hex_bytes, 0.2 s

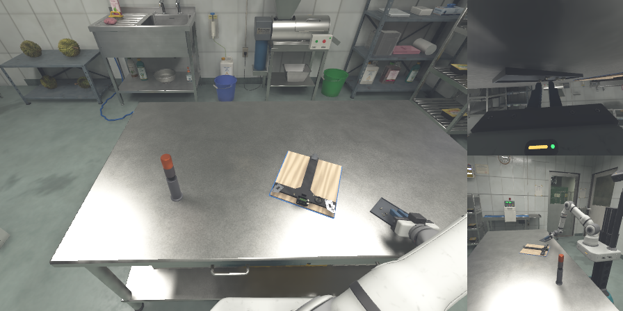R 587 706 447, 11 47 88, -99 0 13, 13. Base. Head 0 43. Camera 731, 0 69 73, 100 0 0

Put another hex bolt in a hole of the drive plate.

7E580B7F5800800800D81800800800800800
